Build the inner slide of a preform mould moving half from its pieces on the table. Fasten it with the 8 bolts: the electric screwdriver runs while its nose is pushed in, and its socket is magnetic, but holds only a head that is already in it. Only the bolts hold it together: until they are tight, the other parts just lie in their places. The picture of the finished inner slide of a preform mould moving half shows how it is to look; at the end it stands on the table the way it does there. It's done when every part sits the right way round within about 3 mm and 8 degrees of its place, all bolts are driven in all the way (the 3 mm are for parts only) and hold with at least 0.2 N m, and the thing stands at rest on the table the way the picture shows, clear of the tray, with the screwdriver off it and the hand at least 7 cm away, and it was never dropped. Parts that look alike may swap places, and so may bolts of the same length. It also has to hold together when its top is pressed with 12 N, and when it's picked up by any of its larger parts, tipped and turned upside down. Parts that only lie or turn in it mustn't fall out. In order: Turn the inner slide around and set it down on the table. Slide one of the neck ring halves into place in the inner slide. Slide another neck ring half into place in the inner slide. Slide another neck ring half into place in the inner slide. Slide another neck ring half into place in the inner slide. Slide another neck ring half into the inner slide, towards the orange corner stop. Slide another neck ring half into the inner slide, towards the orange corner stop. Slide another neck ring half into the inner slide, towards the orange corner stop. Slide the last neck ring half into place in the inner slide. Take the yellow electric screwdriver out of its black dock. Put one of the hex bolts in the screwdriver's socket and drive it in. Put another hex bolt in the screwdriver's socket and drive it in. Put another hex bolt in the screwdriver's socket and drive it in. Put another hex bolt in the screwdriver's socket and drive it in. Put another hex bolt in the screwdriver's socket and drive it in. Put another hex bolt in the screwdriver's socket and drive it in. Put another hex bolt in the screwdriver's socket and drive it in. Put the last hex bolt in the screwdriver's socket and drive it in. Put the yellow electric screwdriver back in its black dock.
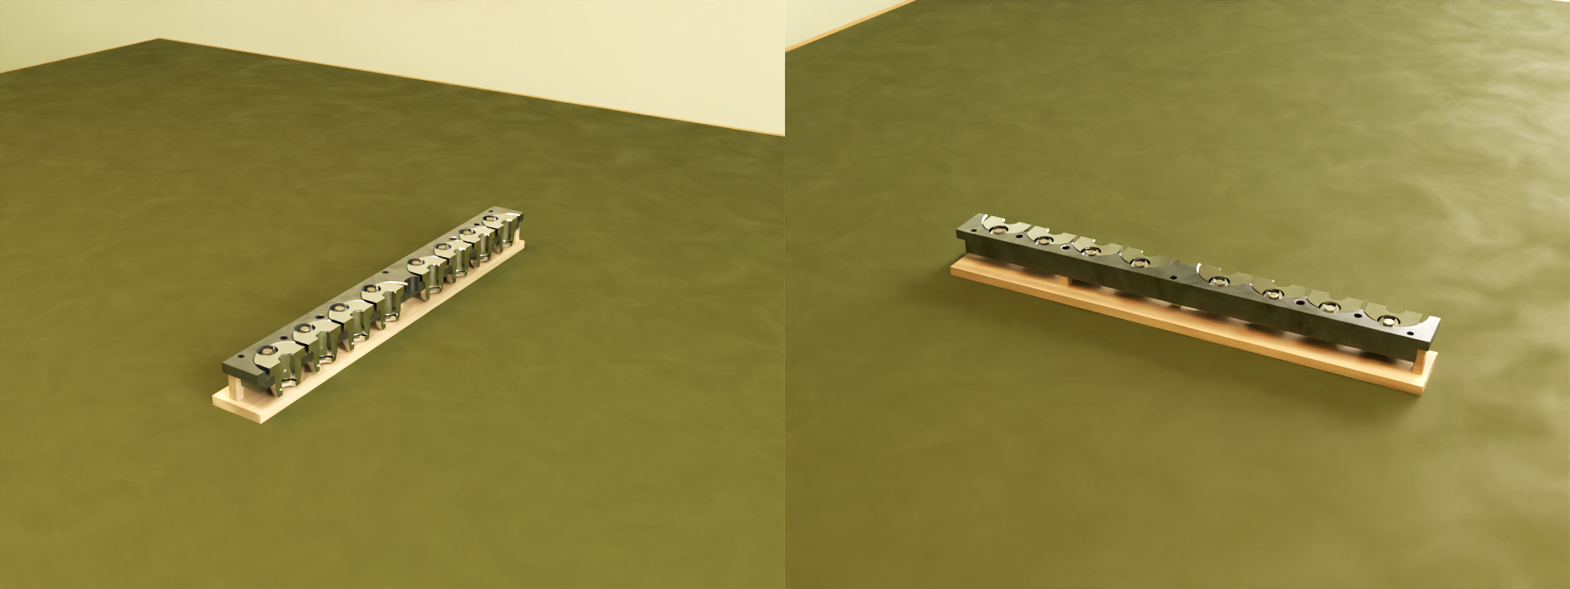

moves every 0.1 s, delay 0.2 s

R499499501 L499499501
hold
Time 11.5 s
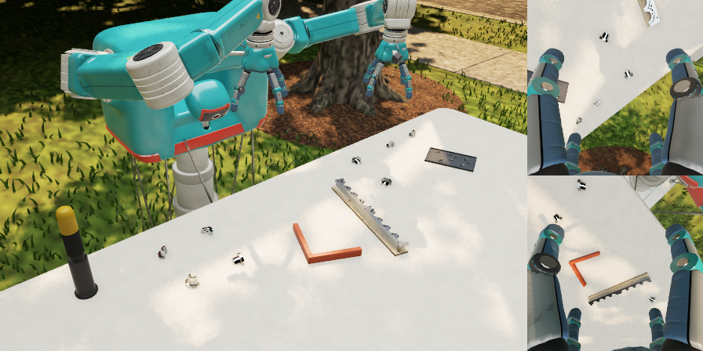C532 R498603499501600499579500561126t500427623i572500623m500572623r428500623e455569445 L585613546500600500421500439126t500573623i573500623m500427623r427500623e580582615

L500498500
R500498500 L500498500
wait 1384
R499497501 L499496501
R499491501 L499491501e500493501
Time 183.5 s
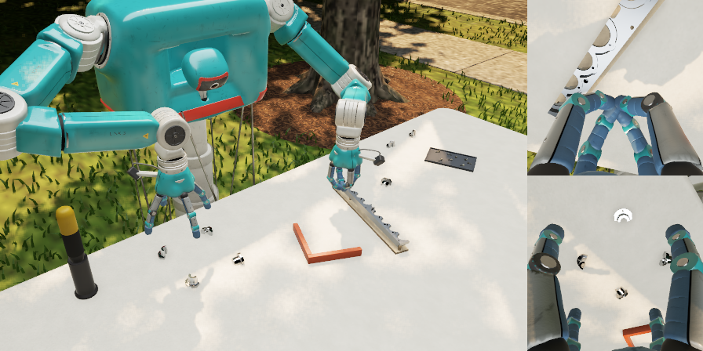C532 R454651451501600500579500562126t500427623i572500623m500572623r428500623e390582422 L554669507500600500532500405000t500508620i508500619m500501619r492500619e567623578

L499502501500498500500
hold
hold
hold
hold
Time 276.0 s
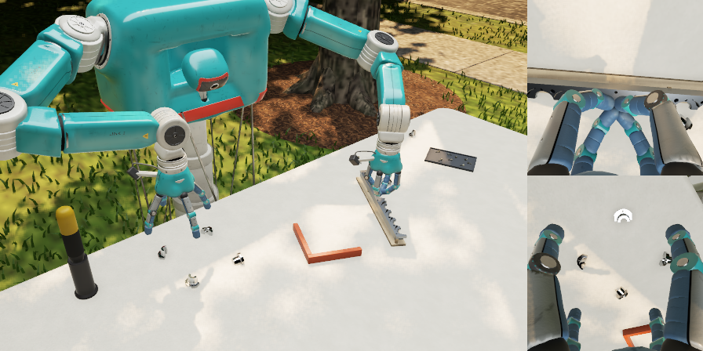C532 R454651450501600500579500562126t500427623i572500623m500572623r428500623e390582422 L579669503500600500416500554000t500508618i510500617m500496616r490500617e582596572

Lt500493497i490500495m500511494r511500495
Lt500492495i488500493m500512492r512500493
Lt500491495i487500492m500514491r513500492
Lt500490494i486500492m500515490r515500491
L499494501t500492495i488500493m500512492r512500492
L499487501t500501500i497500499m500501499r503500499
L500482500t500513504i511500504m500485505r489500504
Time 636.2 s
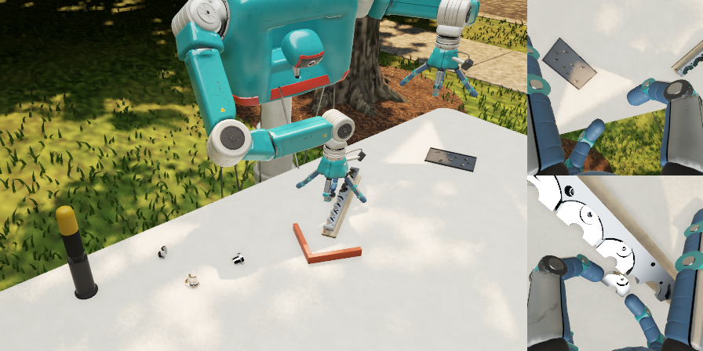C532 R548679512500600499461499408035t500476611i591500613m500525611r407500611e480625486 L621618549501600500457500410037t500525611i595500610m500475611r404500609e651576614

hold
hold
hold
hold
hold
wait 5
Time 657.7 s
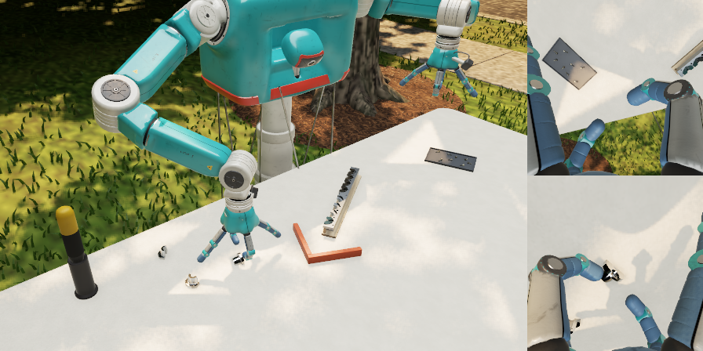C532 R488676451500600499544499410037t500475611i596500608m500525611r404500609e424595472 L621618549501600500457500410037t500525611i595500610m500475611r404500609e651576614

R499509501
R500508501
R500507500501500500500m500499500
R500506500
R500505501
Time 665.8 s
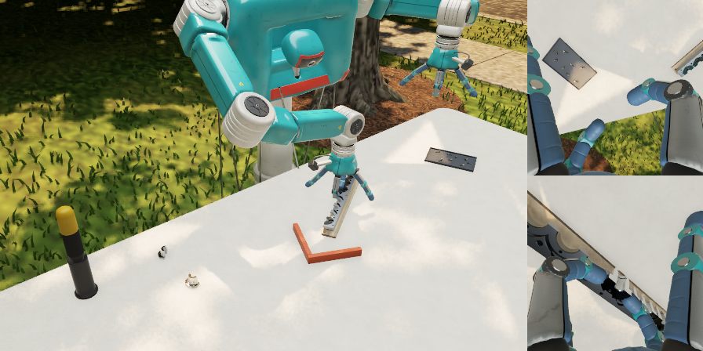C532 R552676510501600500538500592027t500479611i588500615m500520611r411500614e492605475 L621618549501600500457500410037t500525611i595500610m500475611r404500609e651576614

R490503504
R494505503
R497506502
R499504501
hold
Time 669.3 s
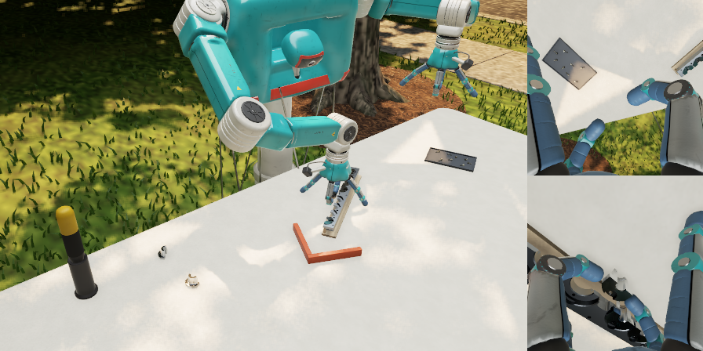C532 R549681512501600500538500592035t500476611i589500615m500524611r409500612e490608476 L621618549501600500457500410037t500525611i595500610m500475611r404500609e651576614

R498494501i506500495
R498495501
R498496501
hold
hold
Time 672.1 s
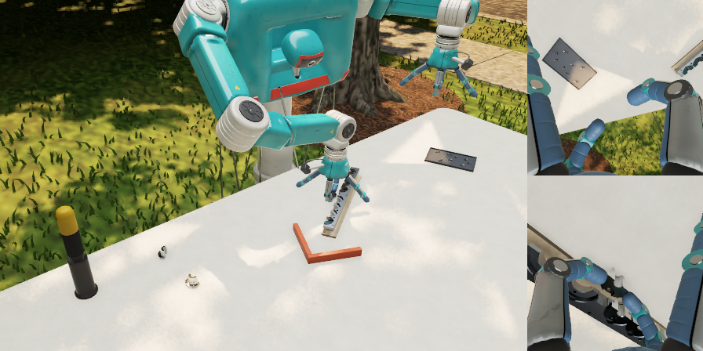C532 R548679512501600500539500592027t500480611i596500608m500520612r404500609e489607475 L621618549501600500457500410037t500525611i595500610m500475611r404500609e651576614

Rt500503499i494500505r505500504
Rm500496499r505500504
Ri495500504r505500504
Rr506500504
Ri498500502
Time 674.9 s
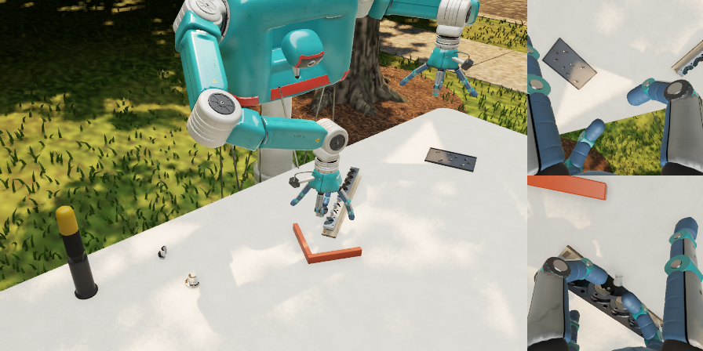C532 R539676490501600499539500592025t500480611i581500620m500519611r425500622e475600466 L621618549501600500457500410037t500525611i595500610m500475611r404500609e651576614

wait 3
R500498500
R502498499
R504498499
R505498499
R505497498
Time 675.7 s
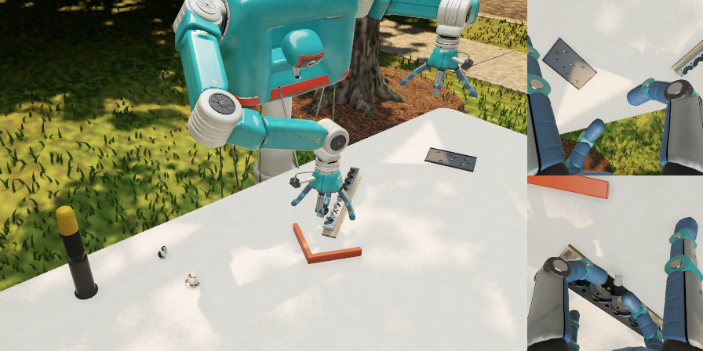C532 R540676489501600499539500592025t500480611i581500620m500519612r425500622e475600466 L621618549501600500457500410037t500525611i595500610m500475611r404500609e651576614

R505498498
R505498498
R505498498
R504499498
R504499499
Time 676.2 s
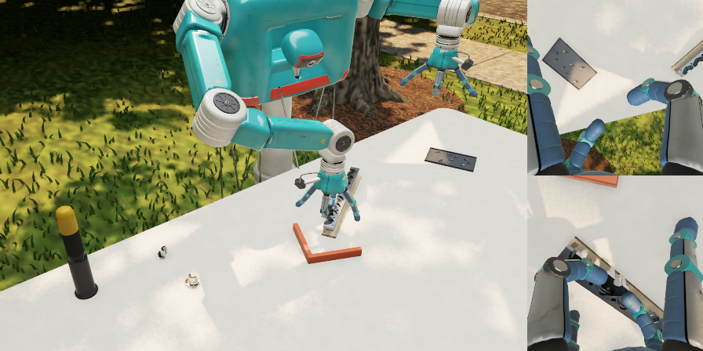C532 R543675488501600499539500592025t500480611i581500620m500519612r425500622e478599467 L621618549501600500457500410037t500525611i595500610m500475611r404500609e651576614

R503499500
R502499500
hold
R500500500
hold
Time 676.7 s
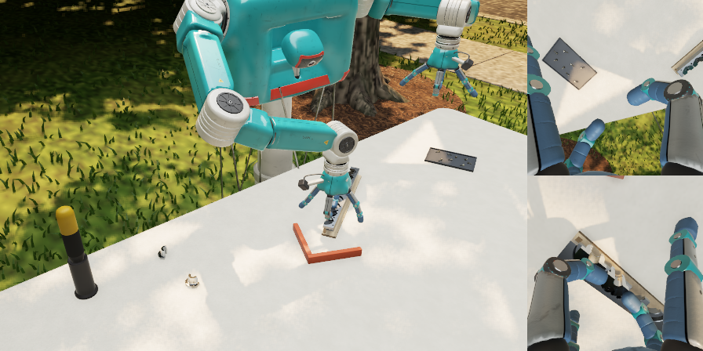C532 R545676488501600500539500592025t500480611i581500620m500519612r425500622e479600467 L621618549501600500457500410037t500525611i595500610m500475611r404500609e651576614

R500500500
R500500500
R500499500
hold
hold
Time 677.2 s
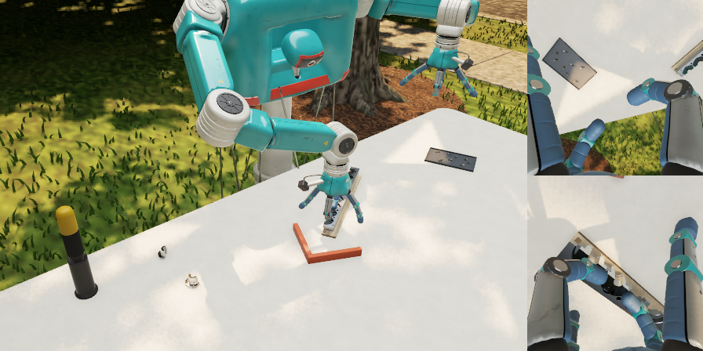C532 R545676488501600500539500592025t500480611i581500620m500519611r425500622e479600467 L621618549501600500457500410037t500525611i595500610m500475611r404500609e651576614

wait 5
R499498500t500510494i505500497m500485490r498500499
Rt500514490m500479484
Rt500508496i502500499m500488493r499500500
Rt500499500i498500501m500499500r501500500
Rt500498500m500501500
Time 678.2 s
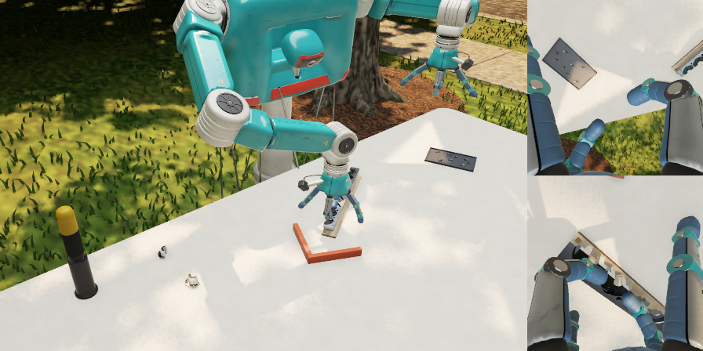C532 R545676488501600500539500592025t500480611i584500618m500519611r424500621e479600467 L621618549500600500457500410037t500525611i595500610m500475611r404500609e651576614

Rt500496500m500503500
Rt500495500m500505500
R500498501t500497500i505500497r493500497
Rm500504500
Ri507500496r492500496
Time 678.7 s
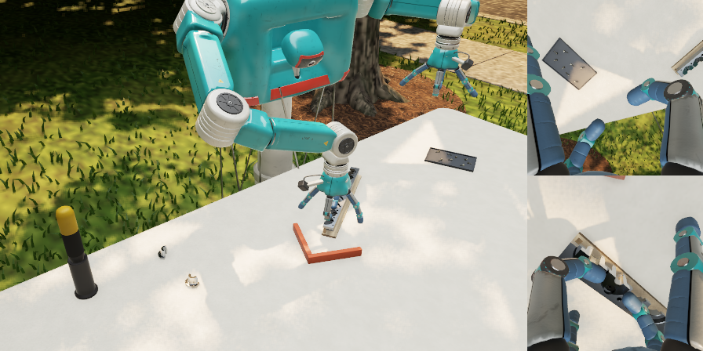C532 R544676487501600499539500592032t500476611i581500620m500522611r425500621e479600467 L621618549501600500457500410037t500525611i595500610m500475611r404500609e651576614

R500495501i507500495r490500494
R500491500i508500494r490500494
R499487500t500499500m500501500r491500494
R499486500i506500495r492500494
R500487500r494500495
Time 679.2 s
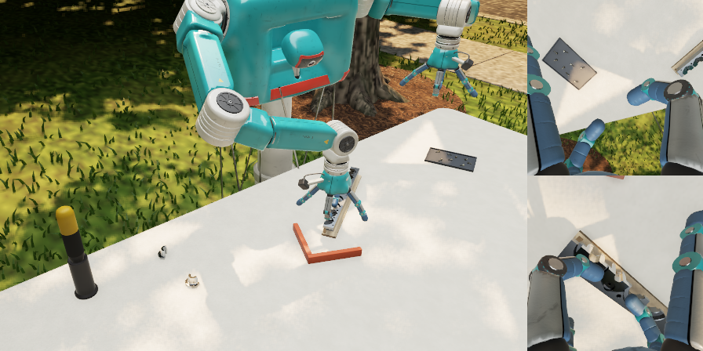C532 R545674487501600499539500592036t500476611i591500613m500525611r411500614e479599467 L621618549501600500457500410037t500525611i595500610m500475611r404500609e651576614

R500490501i503500497
R499494501
hold
Ri503500497r499500499
Ri503500497
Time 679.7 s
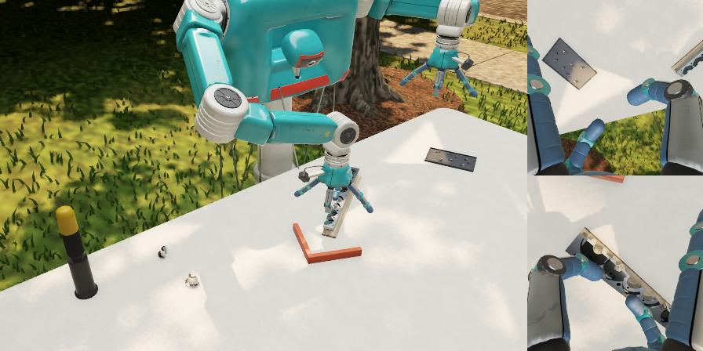C532 R544670488501600499539500592037t500475611i594500611m500526612r405500609e478597466 L621618549501600500457500410037t500525611i595500610m500475611r404500609e651576614

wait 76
R499496500
R497492500
R493490498500499500500
R488491496500498500500
R484493495500498500500
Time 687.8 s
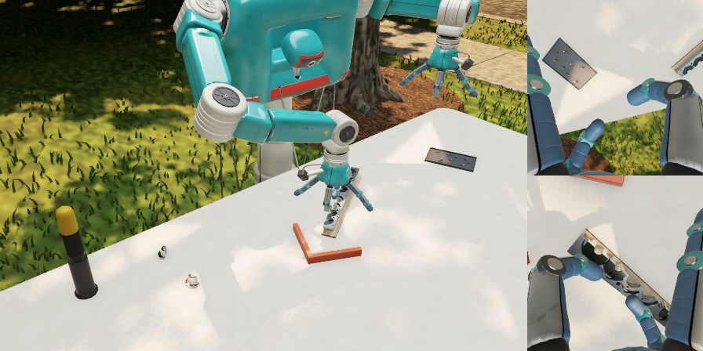C532 R543668487501600500538500592037t500475611i593500611m500526612r404500608e477595465 L621618549500600500457500410037t500525611i595500610m500475611r404500609e651576614

R484495496
R480497495500498500500
R473498492500497500500
R463499489500496500500
R455499487500495500500
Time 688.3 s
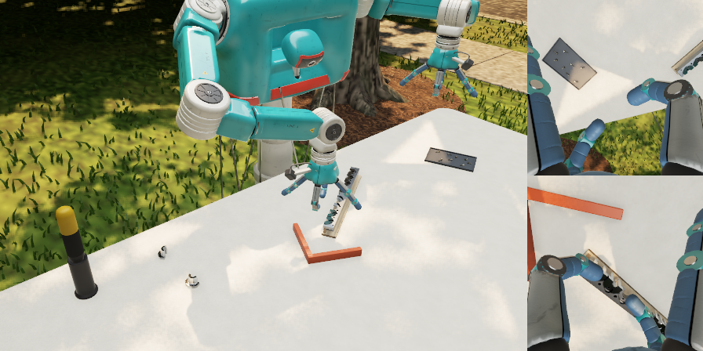C532 R533666484501600499534500594037t500475611i593500611m500526612r404500608e466593462 L621618549500600500457500410037t500525611i595500610m500475611r404500609e651576614

R451498486500495500500
R450498485500495500500
R450498484500495500500
R451498484500495500500
R451498485500495501500
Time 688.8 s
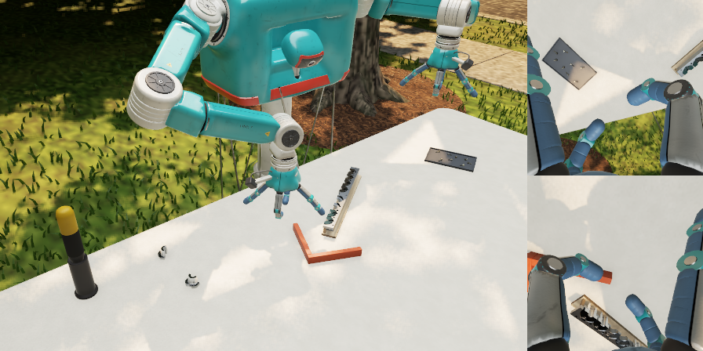C532 R507666475501600500525500597037t500475611i593500611m500526612r404500608e441585462 L621618549500600500457500410037t500525611i595500610m500475611r404500609e651576614

R450497485500495501500
R450498484500495500500
R450499484500495500500
R451499485500495500500
R452499485500495500500
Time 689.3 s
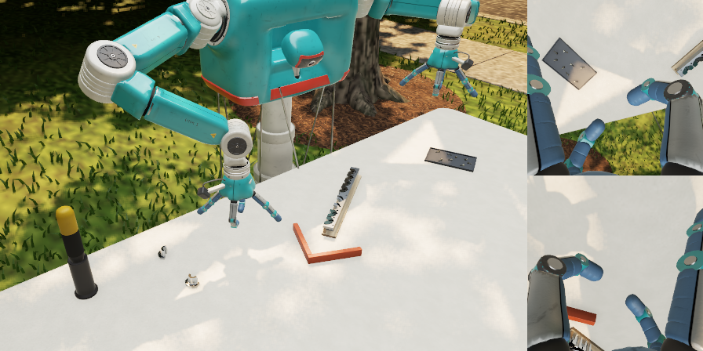C532 R480666467501600500516500599037t500475611i593500611m500526612r404500608e420573470 L621618549500600500457500410037t500525611i595500610m500475611r404500609e651576614

R452499486500495500500
R451500486500495500500
R454500487500495500500
R460499488500496500500
R467501491500496501500
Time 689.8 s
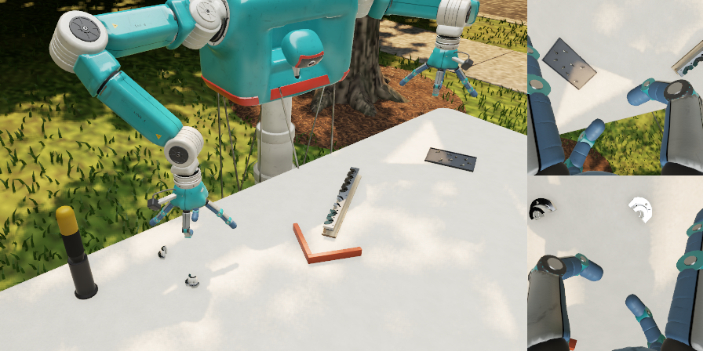C532 R454667459501600500506500600037t500475611i593500611m500526612r404500608e407562479 L621618549501600500457500410037t500525611i595500610m500475611r404500609e651576614

R475505494500497501500
R483510496
R491514498500499500500
R496514500
R499511500
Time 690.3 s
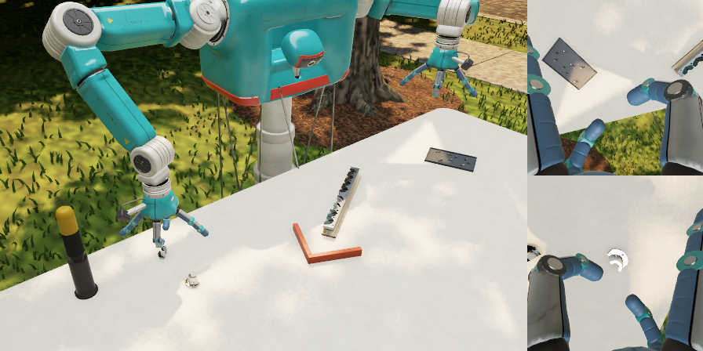C532 R442672455500600500502500600037t500475611i593500611m500526612r404500608e405562481 L621618549501600500457500410037t500525611i595500610m500475611r404500609e651576614

R500506500
hold
hold
hold
hold
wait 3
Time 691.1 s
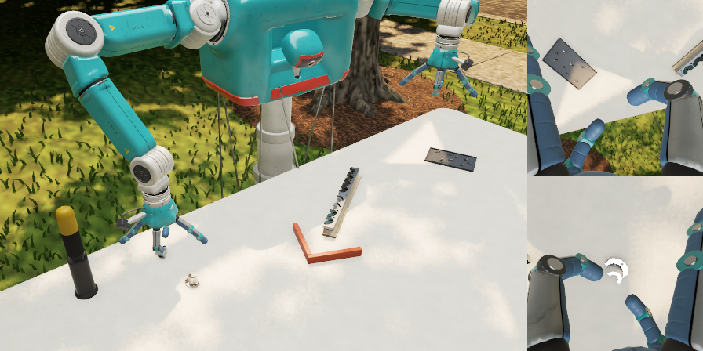C532 R442675455500600500502500600037t500475611i593500611m500526612r404500608e406564480 L621618549501600500457500410037t500525611i595500610m500475611r404500609e651576614

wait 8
R500499501m500499500
R500504500500501500500
R501509500500502500500i503500497e505505495
R500510500t500502499i502500498m500497498r502500502
R500509500i501500500m500497498r503500503
R499508502t500502499i499500500r504500503
R499505501r505500504
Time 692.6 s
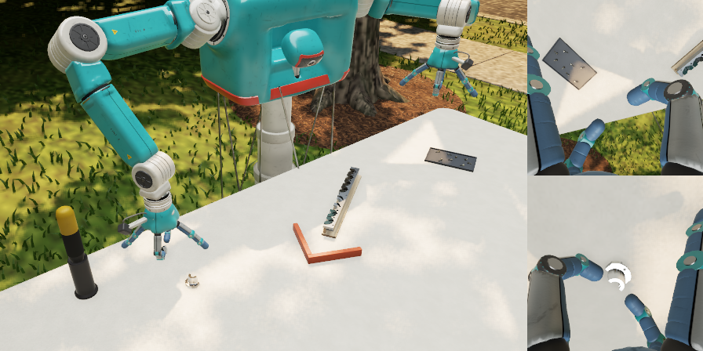C532 R442680455500600501503499600034t500476611i593500612m500523610r405500609e408567478 L621618549501600500457500410037t500525611i595500610m500475611r404500609e651576614

Rt500501500i498500502m500499500r504500503
Ri497500502r504500503
Rt500501500m500499500
Rt500501500i499500500m500499500
Rt500501500m500499500
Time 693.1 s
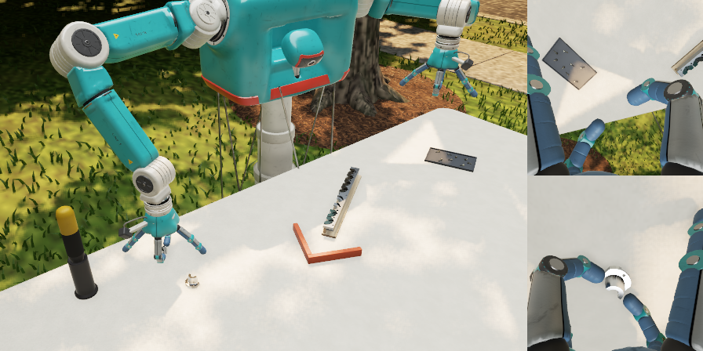C532 R442682455500600500503500600031t500477610i589500614m500522610r411500614e408569478 L621618549501600500457500410037t500525611i595500610m500475611r404500609e651576614

Rt500501500m500499500
Rt500501500m500499500
Rt500501500m500499500
R500499501m500499500
Rt500501500m500499500
Rm500499500
Rt500501500m500499500
Rm500499500
Rt500501500m500499500
hold
Rt500501500m500499500
hold
Rm500499500
hold
Rt500501499m500499500
hold
Rt500501500
hold
Rm500499500
Rt500501500
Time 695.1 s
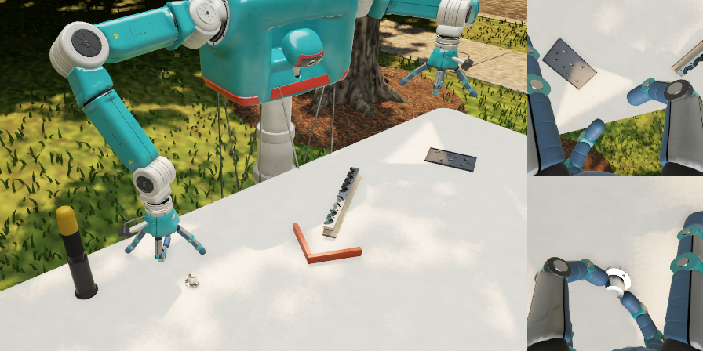C532 R442682455500600500503500600021t500482610i587500616m500517610r412500614e408569478 L621618549501600500457500410037t500525611i595500610m500475611r404500609e651576614

hold
hold
Rt500501500m500499500
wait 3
Rt500501500m500499500
hold
hold
R500499501
R501499500
R503499500
R503499500
R503499500
R503500500
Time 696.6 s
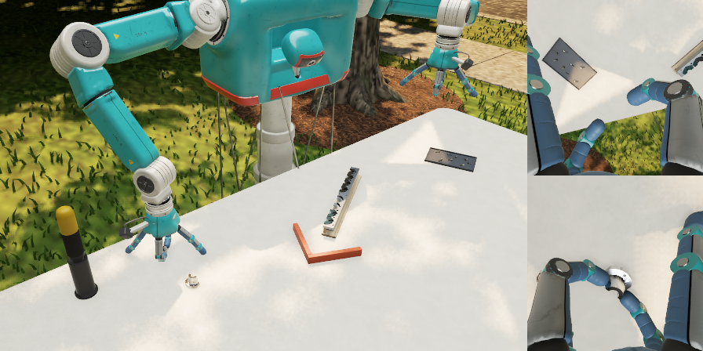C532 R443682455500600500503500600020t500482611i587500616m500516610r412500614e408569478 L621618549501600500457500410037t500525611i595500610m500475611r404500609e651576614

R504500500
R503500500t500502499
R502500500
R502500500m500498499
R501500500t500501500i504500497
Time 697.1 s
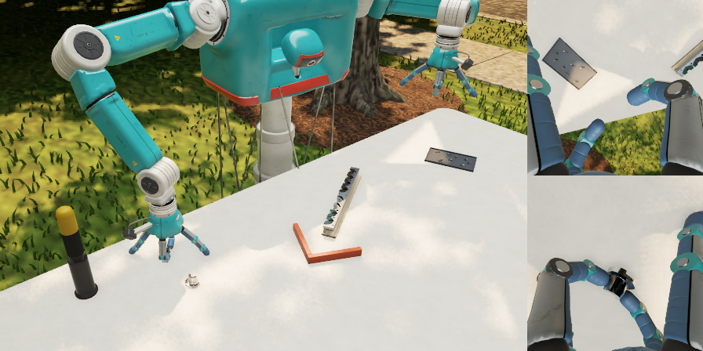C532 R445682455500600500503500600020t500483611i587500616m500517610r412500614e409570477 L621618549501600500457500410037t500525611i595500610m500475611r404500609e651576614

R501500500i501500499m500499500
R501500500t500499500i499500500m500501500
Rt500498500m500502500
Rt500496500m500504500
Rt500495500m500505500
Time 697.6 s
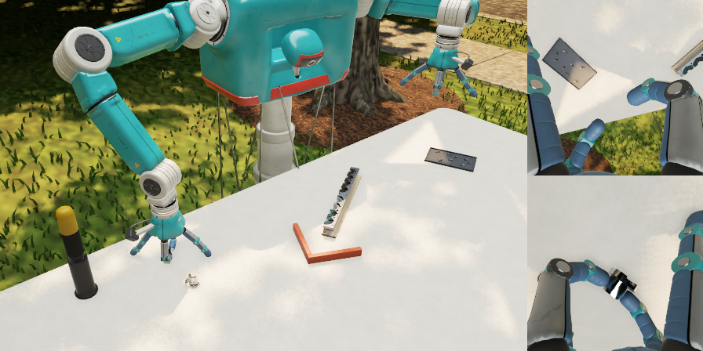C532 R446683455500600500503500600021t500482611i587500616m500517610r412500614e410571477 L621618549501600500457500410037t500525611i595500610m500475611r404500609e651576614

Rt500493500i502500499m500507500r497500498
Ri506500496m500506501r494500495
Ri513500489r493500494
Ri510500491r494500495
Ri506500495
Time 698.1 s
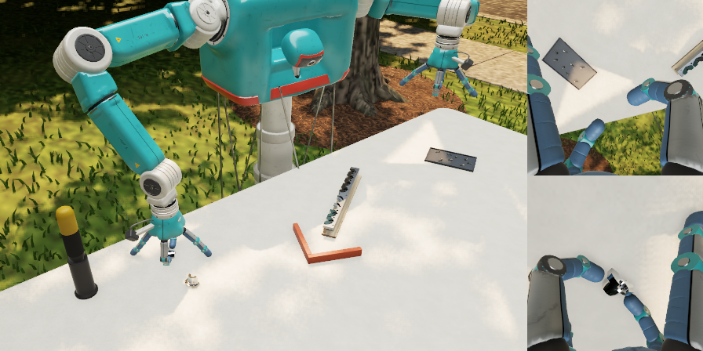C532 R446683455500600500503500600036t500475611i590500614m500524611r408500612e410571476 L621618549501600500457500410037t500525611i595500610m500475611r404500609e651576614

Ri501500499m500501500
Ri499500501
hold
hold
hold
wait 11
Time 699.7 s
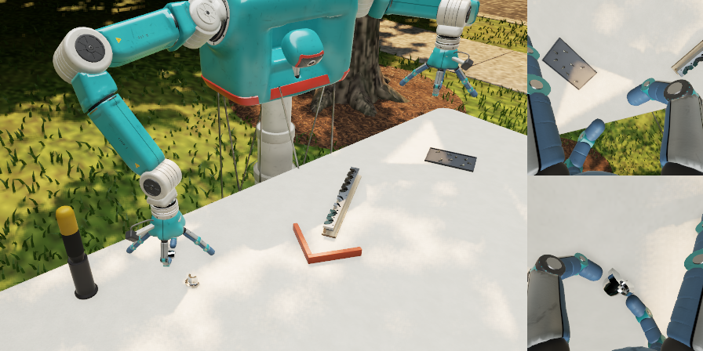C532 R446683455500600500503500600039t500474611i596500608m500526611r403500608e410571477 L621618549501600500457500410037t500525611i595500610m500475611r404500609e651576614

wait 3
R497499501
R495499501500499500500
R494499501t500502500i498500502m500497499r502500502
R495499501i497500503r504500504
R496499501r505500504
Ri501500499m500500501r499500499
Rm500501501
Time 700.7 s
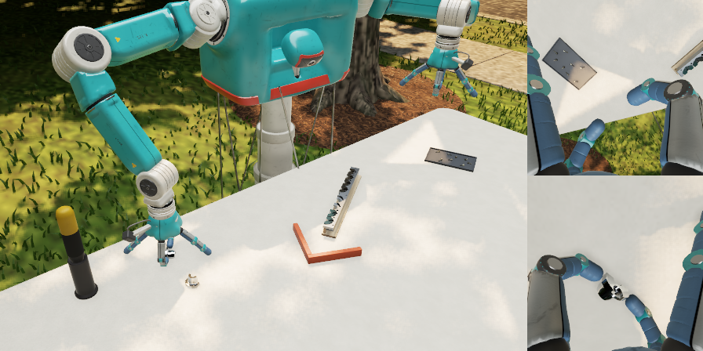C532 R443684455500600500502500600035t500476611i595500610m500524610r405500610e409571477 L621618549501600500457500410037t500525611i595500610m500475611r404500609e651576614

R500499500t500502501m500498501
Rt500504500m500495500
Rt500505500
Rm500495500
Rt500499499m500499499
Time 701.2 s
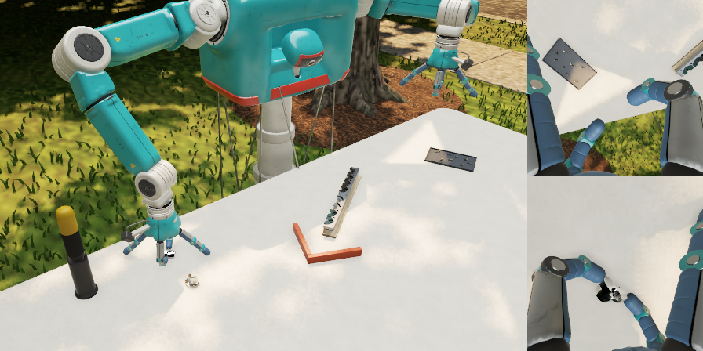C532 R443684455500600500503500600028t500479611i595500610m500521611r404500608e409571477 L621618549501600500457500410037t500525611i595500610m500475611r404500609e651576614

Rt500500499i500500499m500497498r503500502
Ri499500501r505500504
Rt500502499m500497499
Ri499500500
Ri499500500r503500502
Rr503500503
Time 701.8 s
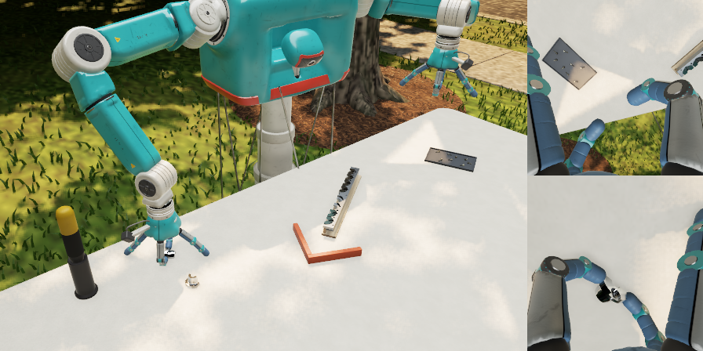C532 R443684455500600500502500600028t500478611i593500611m500520611r407500611e409571477 L621618549501600500457500410037t500525611i595500610m500475611r404500609e651576614

Ri497500502
Ri498500502r503500503
R500494501r501500501
R500487500i497500502
R500478500r499500499
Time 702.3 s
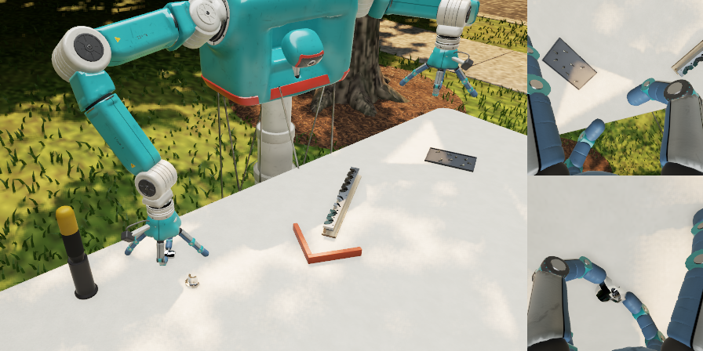C532 R443684455500600500502500600028t500478611i591500612m500520611r408500613e409570477 L621618549501600500457500410037t500525611i595500610m500475611r404500609e651576614

R500469500
R501467502
R505471504r499500499
R512479508500501499500
R519488511500502500500
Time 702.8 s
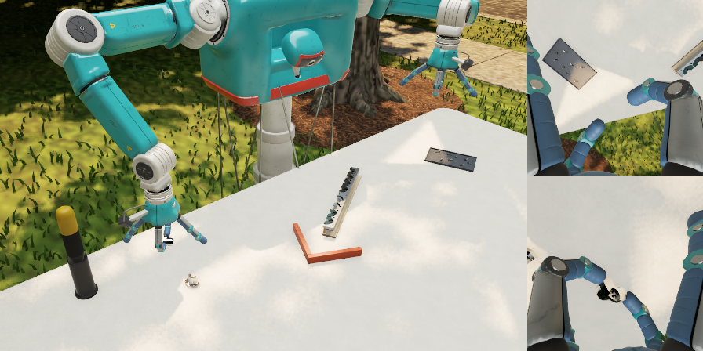C532 R444671456500600500502500600028t500478611i588500614m500520611r410500614e405560481 L621618549501600500457500410037t500525611i595500610m500475611r404500609e651576614

R527494516500503500500i500500501
R535498523500504500500
R541499526500505500500
R543499526500505500500i501500499
R543499526500504500500i502500498
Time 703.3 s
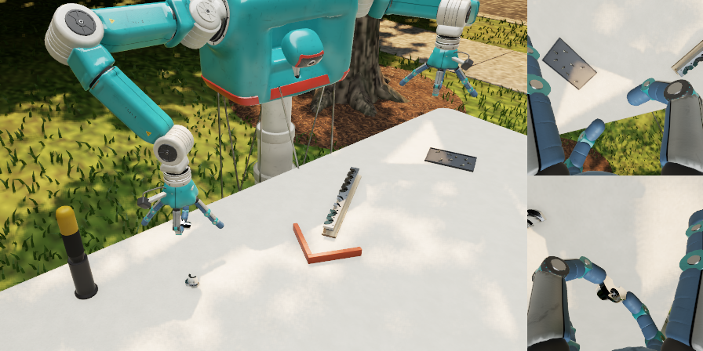C532 R458667464500600500508500600028t500478611i589500614m500520611r411500615e409564478 L621618549501600500457500410037t500525611i595500610m500475611r404500609e651576614

R544499527500504500500e526523482
R545499527500505500500 Le500501500
R545500526500505499500i504500497
R543501526500505499500e536528484
R542498525500505500500 L500497500
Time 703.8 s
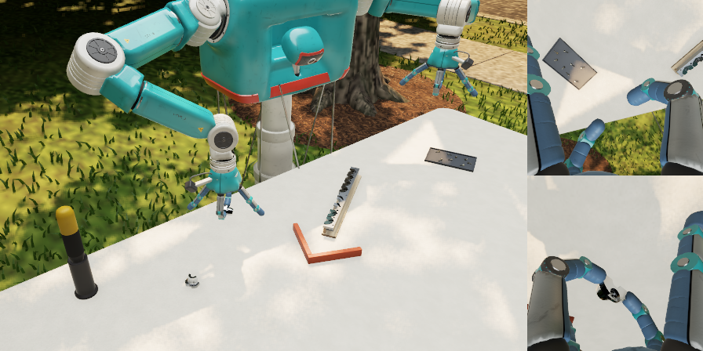C532 R482667479500600500516500599028t500478611i587500616m500520611r411500615e422579469 L621618549500600500457500410037t500525611i595500610m500475611r404500609e651576614

R542499526500505500500
R542498526500505500500
R542498526500504500500
R543497526500504500500
R544497526500505500500
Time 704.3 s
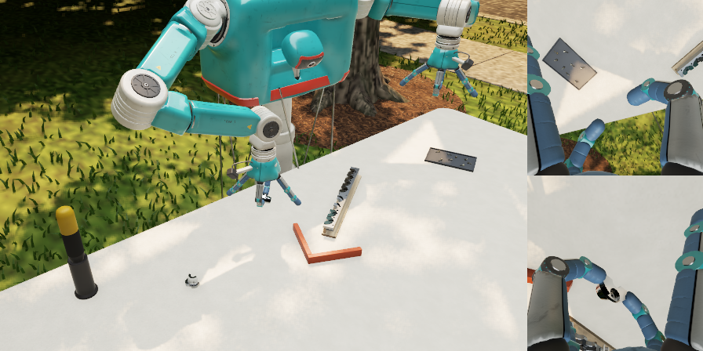C532 R505667492501600499526500597028t500478611i591500613m500520611r411500615e446593463 L621618549501600500457500410037t500525611i595500610m500475611r404500609e651576614

R544498526500505500500
R542499526500504499500
R540499525500504499500
R536500522500504500500
R531501518500503500500
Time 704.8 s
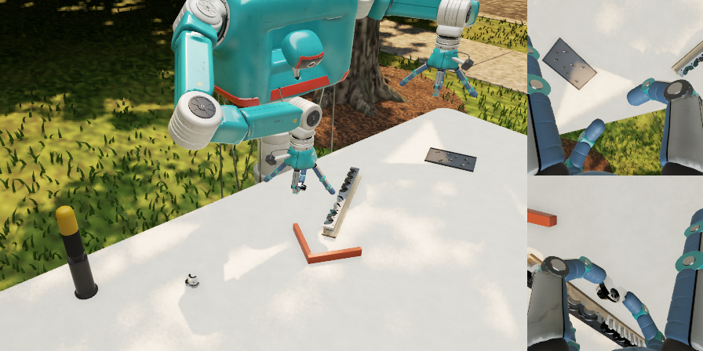C532 R529667506501600499533500594028t500478611i591500613m500520611r411500615e472603467 L621618549501600500457500410037t500525611i595500610m500475611r404500609e651576614

R526506513500502499500
R520513507500502499500
R513517503
R509518500
R506515498
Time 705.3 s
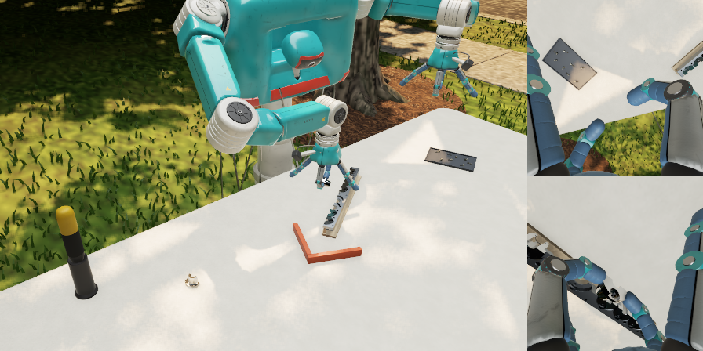C532 R543672513501600500538500592028t500478611i591500613m500520611r411500615e485608473 L621618549501600500457500410037t500525611i595500610m500475611r404500609e651576614

R503510498
R501505499
R500501500500500500500t500502500
hold
Rm500497498
